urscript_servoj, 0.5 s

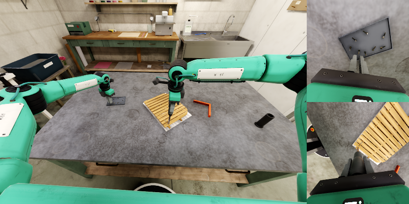R joints 107 29 -103 109 -77 81 -9, 521 -74 202, 0 0 -100, 100 -7 0, 34. L joints 87 40 -105 62 -84 77 -1, 720 385 31, -5 1 -100, -39 -92 1, 9. Torso joints 565. Base. Camera 139 5 600, 72 4 -69, 5 -100 0
servoj([1.8744, 0.5051, -1.8050, 1.9014, -1.3526, 1.4121, -0.1486]) # right
rq_move(175) # right
servoj([1.5183, 0.7033, -1.8304, 1.0879, -1.4653, 1.3409, -0.0262]) # left
rq_move(233) # left
set_torso([0.565])
set_base([0.000, 0.000, 0.0000])

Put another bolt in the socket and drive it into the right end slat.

servoj([1.8697, 0.5048, -1.8078, 1.9014, -1.3585, 1.4088, -0.1483]) # right
rq_move(198) # right
servoj([1.4909, 0.6770, -1.8323, 1.0492, -1.4718, 1.3159, 0.0087]) # left
